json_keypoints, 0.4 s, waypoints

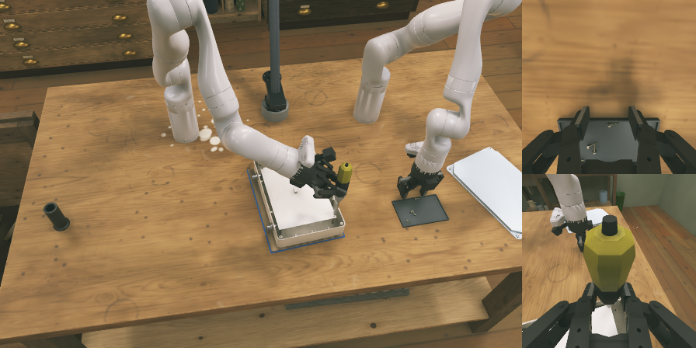R 501 81 205, 14 82 -56, 98 -17 0, 32. L 433 372 22, -2 0 -100, -4 100 1, 56. Camera 1148 -214 1131, -61 8 -79, 14 99 0
{"right": {"points": [483.6, -16.5, 272.7, 475.3, 85.9, 205.4, 526.8, 76.8, 205.5]}, "left": {"points": [435.3, 371.4, 141.9, 431.6, 410.1, 22.1, 434.8, 333.9, 21.7]}}

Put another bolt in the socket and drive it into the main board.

{"right": {"points": [483.6, -16.7, 273.5, 491.1, 83.0, 206.4, 510.9, 79.5, 206.4]}, "left": {"points": [469.7, 371.5, 142.1, 467.9, 409.9, 22.3, 471.4, 334.2, 22.0]}}
